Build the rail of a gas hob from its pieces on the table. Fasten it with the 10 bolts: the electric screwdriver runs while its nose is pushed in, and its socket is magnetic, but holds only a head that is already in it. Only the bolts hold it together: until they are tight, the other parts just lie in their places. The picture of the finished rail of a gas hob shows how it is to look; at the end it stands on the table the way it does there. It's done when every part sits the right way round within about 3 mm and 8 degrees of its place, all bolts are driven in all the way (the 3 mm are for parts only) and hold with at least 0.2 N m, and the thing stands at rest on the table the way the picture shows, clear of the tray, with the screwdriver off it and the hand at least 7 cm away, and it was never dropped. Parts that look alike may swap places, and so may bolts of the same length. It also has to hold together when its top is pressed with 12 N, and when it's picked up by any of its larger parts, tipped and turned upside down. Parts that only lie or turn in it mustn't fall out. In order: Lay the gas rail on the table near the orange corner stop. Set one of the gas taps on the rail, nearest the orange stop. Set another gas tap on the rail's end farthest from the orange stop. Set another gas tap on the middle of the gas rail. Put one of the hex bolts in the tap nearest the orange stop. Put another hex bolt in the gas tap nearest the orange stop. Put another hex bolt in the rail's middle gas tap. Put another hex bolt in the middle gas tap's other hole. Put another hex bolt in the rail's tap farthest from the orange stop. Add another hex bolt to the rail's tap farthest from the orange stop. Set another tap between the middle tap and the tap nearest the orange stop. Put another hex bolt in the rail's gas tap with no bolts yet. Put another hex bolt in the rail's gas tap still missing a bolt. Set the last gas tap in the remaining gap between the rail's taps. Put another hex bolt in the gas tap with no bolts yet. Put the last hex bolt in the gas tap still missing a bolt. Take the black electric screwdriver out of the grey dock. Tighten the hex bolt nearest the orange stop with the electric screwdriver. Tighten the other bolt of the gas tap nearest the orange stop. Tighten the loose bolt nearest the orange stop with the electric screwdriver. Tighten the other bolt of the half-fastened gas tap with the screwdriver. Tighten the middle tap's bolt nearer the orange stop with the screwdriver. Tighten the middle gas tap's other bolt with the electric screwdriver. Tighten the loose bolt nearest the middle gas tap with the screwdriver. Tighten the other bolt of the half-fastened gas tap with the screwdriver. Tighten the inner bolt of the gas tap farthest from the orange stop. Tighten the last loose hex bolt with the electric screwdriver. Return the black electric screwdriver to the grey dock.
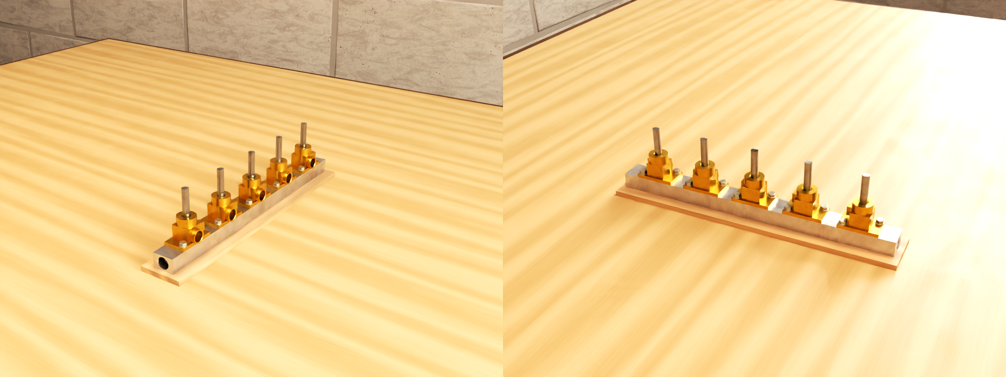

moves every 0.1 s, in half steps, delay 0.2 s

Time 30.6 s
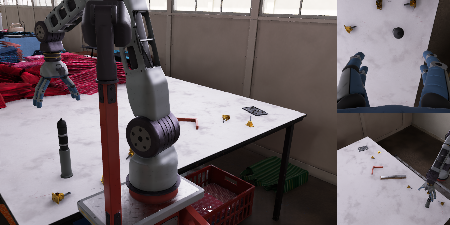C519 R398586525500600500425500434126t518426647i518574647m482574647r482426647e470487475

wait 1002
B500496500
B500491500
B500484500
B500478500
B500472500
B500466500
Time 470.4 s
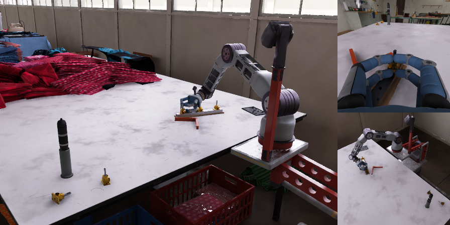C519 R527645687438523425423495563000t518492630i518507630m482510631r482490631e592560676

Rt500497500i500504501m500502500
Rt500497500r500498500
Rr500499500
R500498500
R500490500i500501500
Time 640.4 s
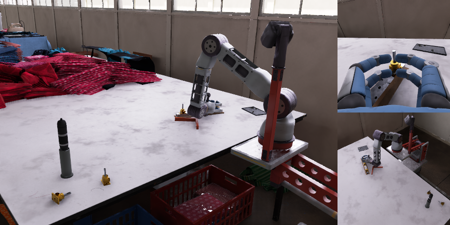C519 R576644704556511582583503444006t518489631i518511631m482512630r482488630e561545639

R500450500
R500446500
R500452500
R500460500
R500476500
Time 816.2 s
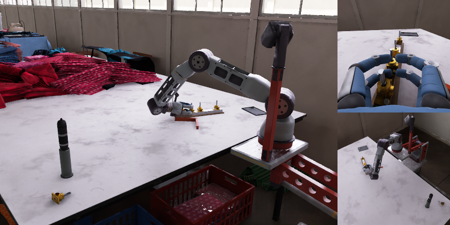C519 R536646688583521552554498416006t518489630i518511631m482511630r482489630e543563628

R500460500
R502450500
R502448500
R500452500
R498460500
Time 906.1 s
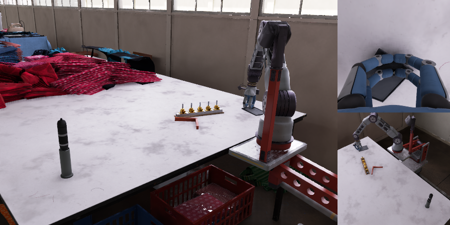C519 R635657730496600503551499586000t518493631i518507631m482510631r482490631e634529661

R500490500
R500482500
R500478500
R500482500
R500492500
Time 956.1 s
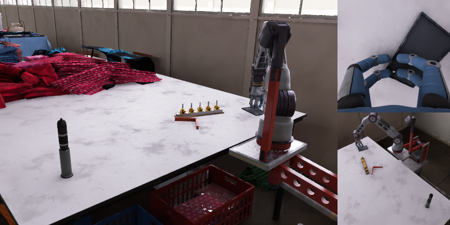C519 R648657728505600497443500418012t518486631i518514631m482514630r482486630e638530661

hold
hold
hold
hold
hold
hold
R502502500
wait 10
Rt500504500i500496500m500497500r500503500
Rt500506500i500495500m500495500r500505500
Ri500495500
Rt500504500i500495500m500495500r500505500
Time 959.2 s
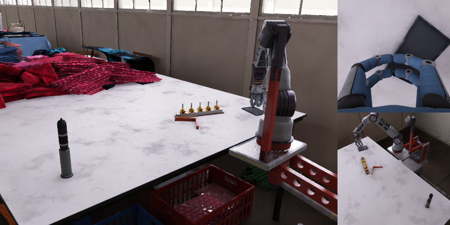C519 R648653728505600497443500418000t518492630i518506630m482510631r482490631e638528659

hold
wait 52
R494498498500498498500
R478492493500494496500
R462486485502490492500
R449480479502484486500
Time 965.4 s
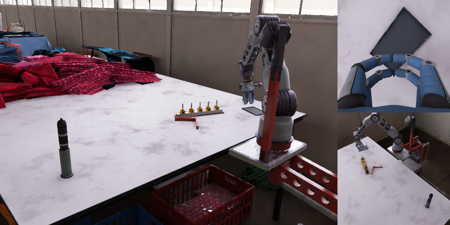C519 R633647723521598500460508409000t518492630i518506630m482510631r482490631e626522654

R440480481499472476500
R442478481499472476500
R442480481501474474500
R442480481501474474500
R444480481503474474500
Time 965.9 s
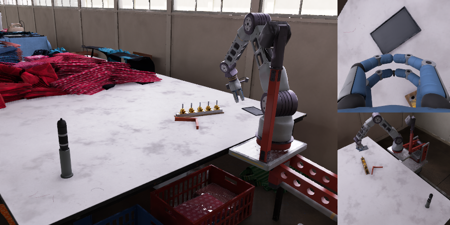C519 R617640718543590508488514402000t518492630i518506630m482510631r482490631e612519647

R444480481505474474500
R444482481505474474500
R444482481505474474500
R443482479507474474500
R443484477509476474500
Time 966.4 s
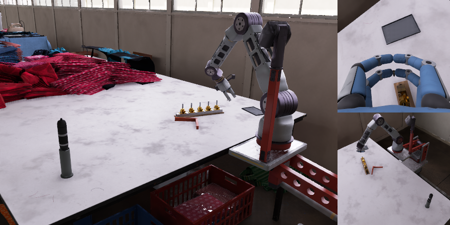C519 R602635713559577524516518403000t518492630i518506630m482509631r482490631e599519641

R443484477509478474500
R443482477511478474500
R441480475511478472500
R439482473511478472500
R435484474513480472500
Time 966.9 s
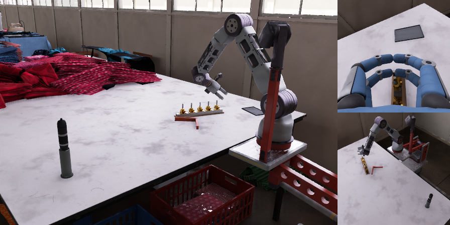C519 R586629708568558545541519411000t518492630i518506630m482509631r482490631e587521635

R431486472513482472500
R427496470513482470500
R437510472511484472500
R458534481509490478500
R478546493506494486500
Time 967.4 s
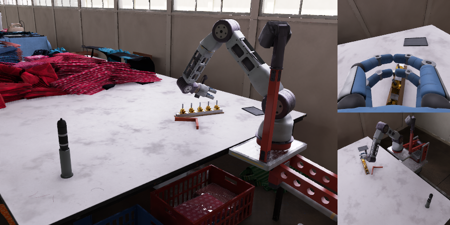C519 R568625701571533563561515423000t518492630i518506630m482509631r482490631e571527629

R492542498
R500526500
R500516500
R500510500
R500506500
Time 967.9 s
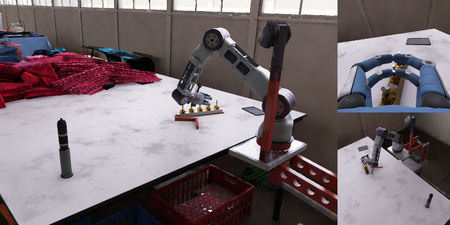C519 R564634699571524566565512425000t518492630i518506630m482509631r482490631e561538631

R500504500
hold
hold
hold
hold
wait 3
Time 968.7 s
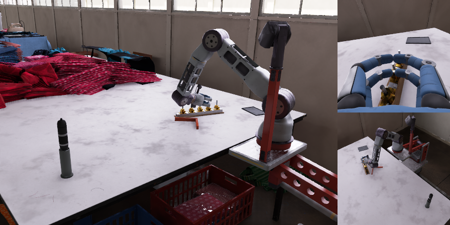C519 R563636699571525566565512425000t518492630i518506630m482509631r482490631e560539631

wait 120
R502504500
R504510498
R506516496
R502518496
R500518500
R500516500
R500510500
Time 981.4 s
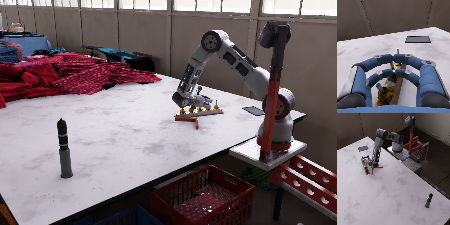C519 R564638698571525566565512425000t518492630i518506630m482509631r482490631e559540632

R500506500
R500504500
R500504500
hold
hold
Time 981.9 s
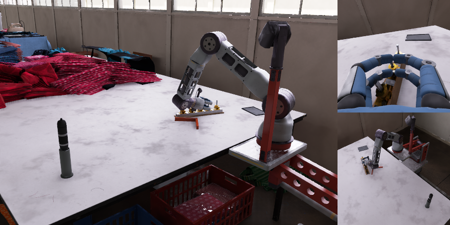C519 R564641699571525566565512425000t518492630i518506630m482509631r482490631e558542633

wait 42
R500502502
R500504502
R500506500
R500506500
hold
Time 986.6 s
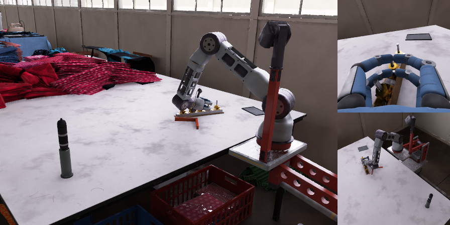C519 R564642699571525566565512425000t518492630i518506630m482509631r482490631e557543633

R500504500
hold
hold
hold
hold
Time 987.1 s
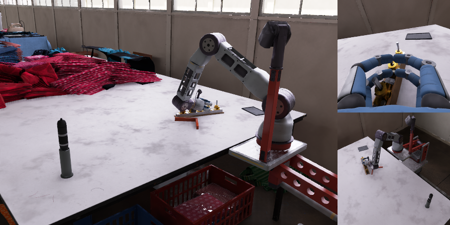C519 R564643699571525566565512425000t518492630i518506630m482509631r482490631e557543633

hold
hold
hold
hold
hold
hold
hold
hold
hold
R500500500498500498500
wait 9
R500502500
R500506500
R500506500
hold
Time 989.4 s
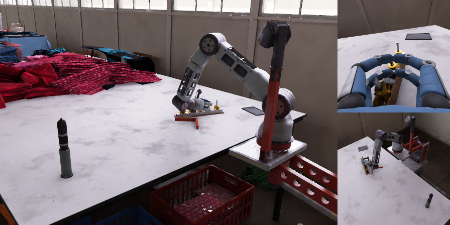C519 R564643699571525566566511425000t518492630i518506630m482509631r482490631e557544633

hold
hold
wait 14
R500502500
hold
R500502500500500502500
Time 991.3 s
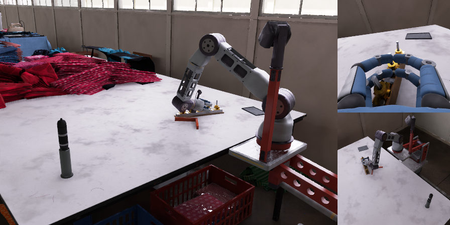C519 R564644699571525566566511425000t518492630i518506630m482509631r482490631e557544634

Rt500499500i500501500m500499499r500501499
Rt500497500i500504500m500501499r500500499
Ri500505501m500502500r500499500
Rm500502500
Rt500499500
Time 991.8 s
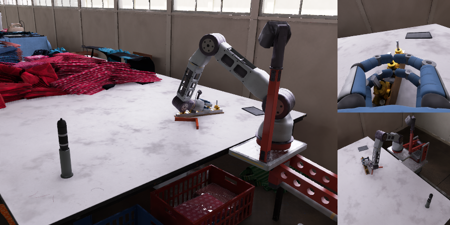C519 R564644699571525566565512425000t518491630i518507630m482510631r482490631e557544634

R500498500r500499500
R500490500
R500478500
R500466500
R500456500
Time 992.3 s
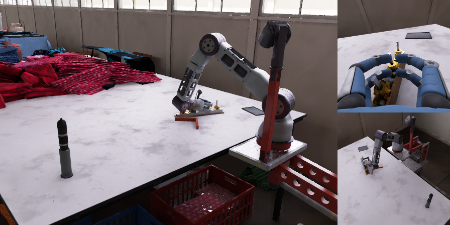C519 R564643699571525566565512425006t518489630i518511631m482511631r482489631e557543633

R500448500
R502448500
R502454500
R500466500
hold
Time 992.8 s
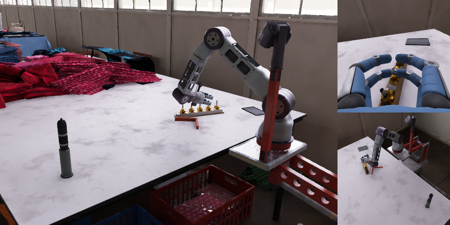C519 R564632699571525566565512425006t518489630i518511631m482511631r482489631e562535630

hold
hold
R500500500
hold
hold
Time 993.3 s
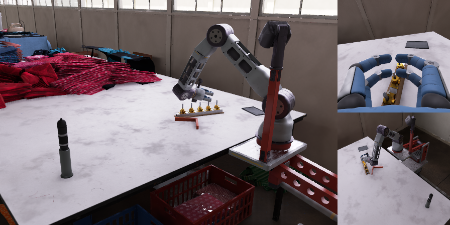C519 R564627699571525566565512425006t518489630i518511631m482511631r482489631e564532629

hold
hold
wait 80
B500502500
B500510500
B500521500
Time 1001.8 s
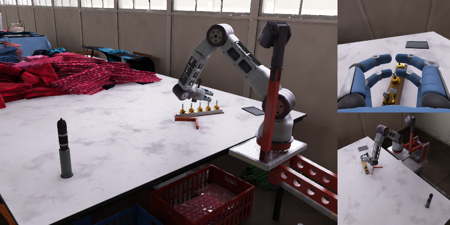C519 R564627699571525566565512425006t518489630i518511631m482511631r482489631e564533629

B500533500
B500544500
B500553500
B500559500
B500563500
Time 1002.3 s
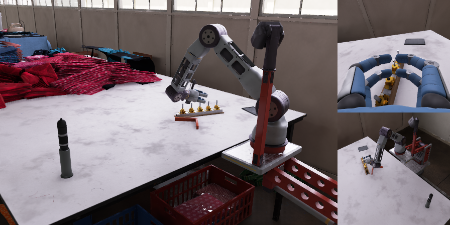C519 R552627688571525566565512425006t518489630i518511631m482511631r482489631e555532620

B500566500
B501566500
B501564500
B500559500
B500553500
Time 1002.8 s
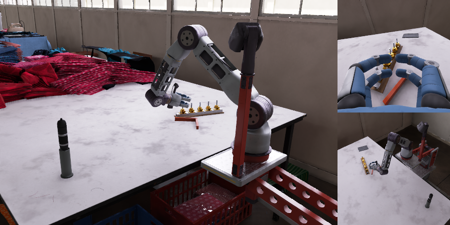C519 R526627666571525566565512425006t518489630i518511631m482511631r482489631e529532598

B500545500
B500535500
B500524500
B500512500
hold
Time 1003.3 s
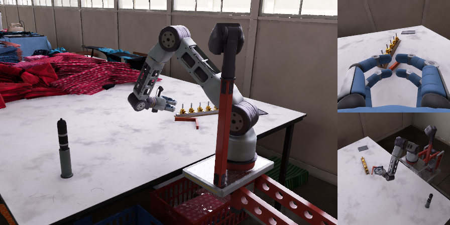C519 R508627649571525566565512425006t518489630i518511631m482511631r482489631e509533580

hold
hold
hold
hold
hold
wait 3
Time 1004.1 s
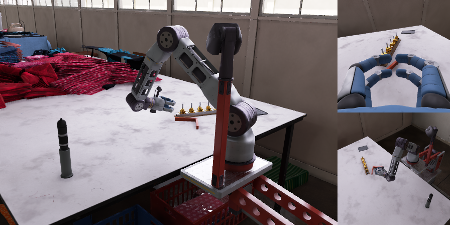C519 R506627648571525566565512425006t518489630i518511631m482511631r482489631e506533578

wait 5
Rt500497503i500503502m500502502r500498502
Rt500484512i500515511m500515511r500485511
Rt500465518i500538518m500538518r500462518
Rt500448514i500552515m500552515r500448515
Rt500457505i500548505m500548505r500452505
Rt500473499i500530498m500530498r500469498
Rt500487498m500514497r500486497
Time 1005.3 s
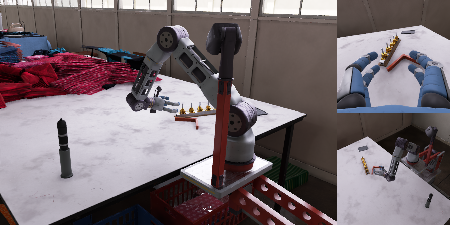C519 R506627648571525566565512425090t518447650i518553650m482553650r482447650e506533578

Rt500493499
hold
hold
R496498494t500506500i500498500m500497500r500502500
R486494482498500502500t500509500i500494500m500494500r500506500
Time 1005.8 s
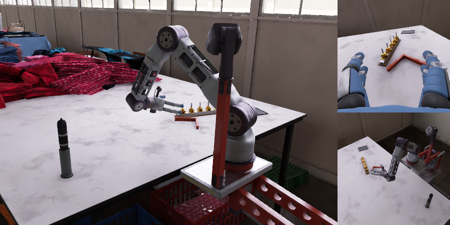C519 R506627648571525566565512425126t518426647i518573647m482574647r482426647e506533578

R475488467496500504500t500511500i500491500m500491500r500509500
R463482451494500506500t500509499i500490499m500490499r500510499
R455476441492500508500t500508499i500489499m500489499r500511499
R446472429490500510500t500506500i500489500m500489500r500511500
R442470423488500512500t500505500i500489500m500490500r500511500
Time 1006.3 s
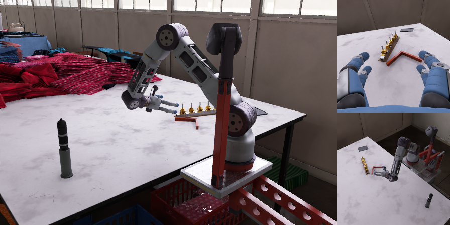C519 R500624640570530565565511425108t518439647i518562647m482563647r482437647e506530573

R440470419486500512500t500505500i500489500m500489500r500511500
R440470419486502514500t500506500i500488500m500489500r500511500
R440470417484502516500t500507500i500488500m500488500r500512500
R440470417482500516500t500508500i500488500m500488500r500512500
R440468417482500518500t500508500i500495500m500495500r500505500
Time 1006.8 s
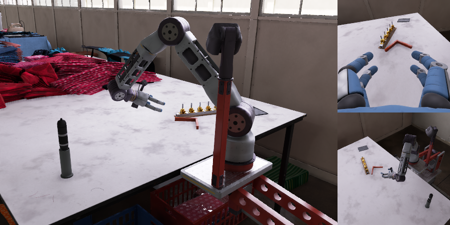C519 R484617619565545561564511424082t518448647i518546647m482547647r482453646e508523559

R440470419482500518500t500508500i500495500m500495500r500505500
R442470419482500518500t500509500m500497500
R442472419480502518500t500499500i500496500m500496500r500504500
R440470419480502520500t500508499i500485498m500484498r500516498
R440470421480500520500t500516497i500474494m500473494r500526494
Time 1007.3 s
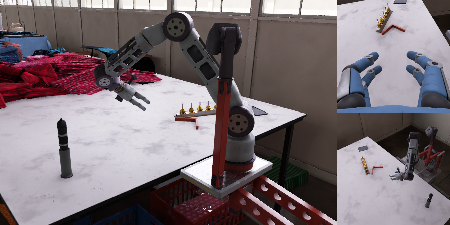C519 R468609596556564553563509423060t518460647i518537647m482537647r482463647e511518548

R440470421480500520500t500520496i500475493m500474493r500526493
R440470421480500520500t500498501i500511502m500511502r500489502
R440470419480500520500
R440472417480500520500
R440472417480500520500
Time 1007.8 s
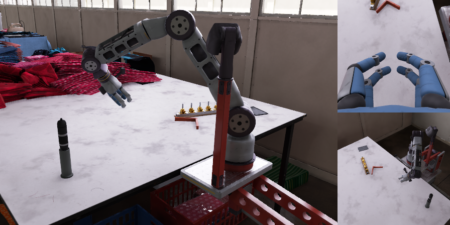C519 R451602574542582540561507421033t518471645i518520644m482520644r482480644e513516541

R442472419480500518500i500503500m500503500r500497500
R442470419480500518500
R440470419482500518500
R440470419482500518500
R440472419482500518500
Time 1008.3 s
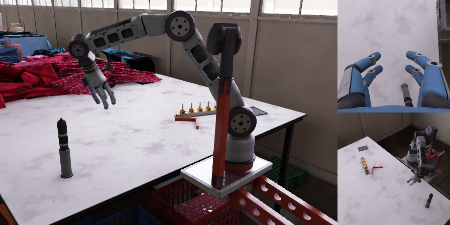C519 R435594551526593525561504421056t518464647i518536647m482536647r482464647e512517536

R440472419484500518500
R442472419484500516500
R442472419484500514500
R442474421486500514500
R440480423488500514500
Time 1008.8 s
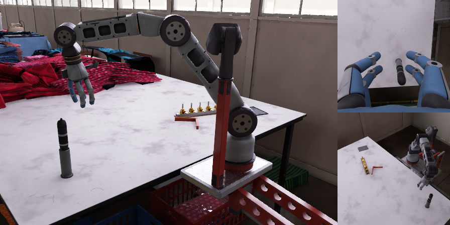C519 R418586529511599511560502420056t518464647i518536647m482536647r482464647e507520530

R448494431490500512500
R465522451492500508500
R481542472494500506500
R492544490
R498532498
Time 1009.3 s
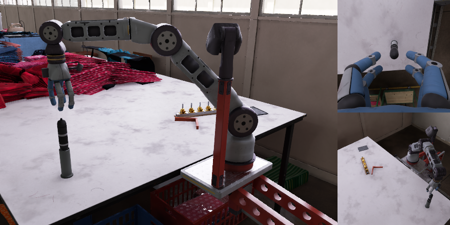C519 R405586512501600502560501420056t518464647i518536647m482536647r482464647e499528524

hold
R500504500
hold
hold
hold
hold
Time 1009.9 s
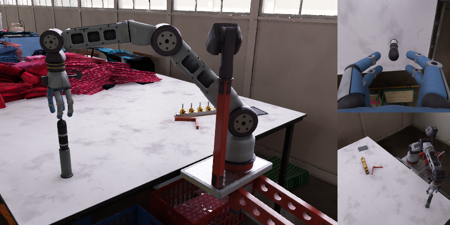C519 R405592511500600501560501420056t518464647i518536647m482536647r482464647e499528524

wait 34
R500502500498500500500
R500512500
R500520502
R500524500498500500500
R498528500t500503500i500497500m500497500r500503500
R498540500t500505500i500495500m500495500r500505500
R500550500t500505500i500495500m500495500r500505500
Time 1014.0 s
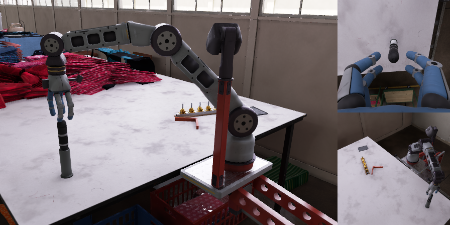C519 R405595511500600500560500420056t518464647i518536647m482536647r482464647e499528525

R500558500t500505499i500493499m500493499r500507499
R500560500t500512497i500483496m500483496r500517496
R500558500t500501500i500499500m500499500r500501500
R500550498
R500540498
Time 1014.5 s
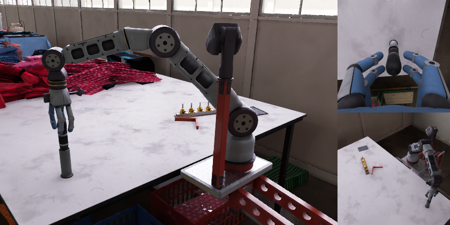C519 R404609511500600499560499420039t518472646i518527646m482527646r482473646e497530524

R500526500
R500514500
R500508500
R500506500
R500504500
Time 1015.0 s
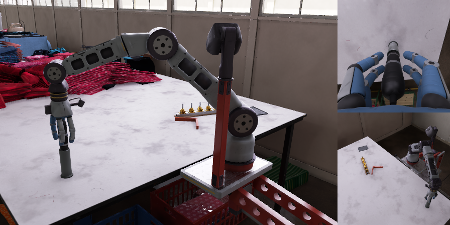C519 R404618511500600499560499420043t518470647i518529647m482529647r482471647e495531524

hold
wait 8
R500502500
R500504500
R500506500
hold
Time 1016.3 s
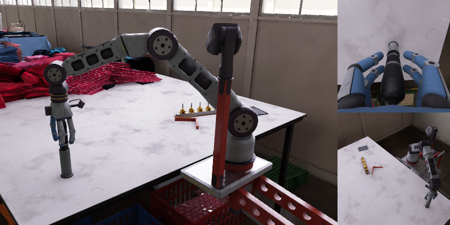C519 R404619511500600499560499420043t518470647i518529647m482529647r482471647e495532524

R500504500
R500504500
R500506500
R500504500
R500504500
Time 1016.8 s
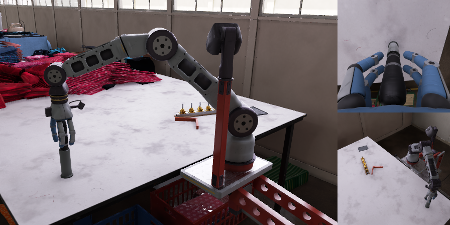C519 R404621511500600499560499420043t518470647i518529647m482529647r482471647e495532524

R500504500
R500504500
R500504500
R500506500
R500506500
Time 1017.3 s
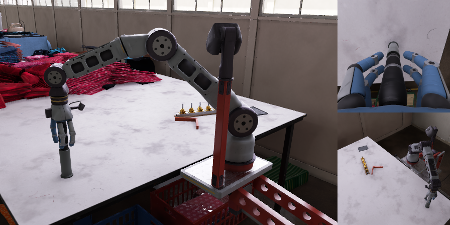C519 R404622511500600499560499420043t518470647i518529647m482530647r482471647e495532524

R500500500
hold
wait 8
Rt500503500i500497500m500497500r500503500
Rt500505500i500495500m500495500r500505500
Rt500505500i500495500m500495500r500505500
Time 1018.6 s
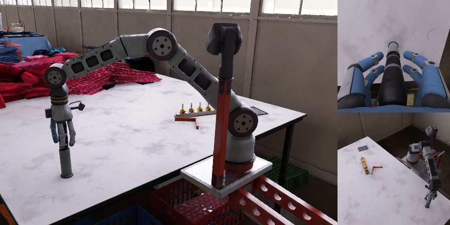C519 R404622511500600499560499420043t518470647i518529647m482529647r482471647e495532524

Rt500505500i500495500m500495500r500505500
Rt500505500i500495500m500495500r500505500
Rt500505500i500495500m500495500r500505500
Rt500505500i500495500m500495500r500505500
Rt500505500i500495500m500495500r500505500
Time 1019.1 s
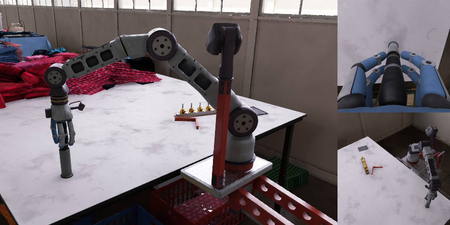C519 R404622511500600499560499420028t518478647i518522647m482522647r482478647e495532524

Rt500505500i500495500m500495500r500505500
Rt500505500i500495500m500495500r500505500
Rt500505500i500495500m500495500r500505500
Rt500500499i500495500m500495500r500501500
Ri500495500m500494500
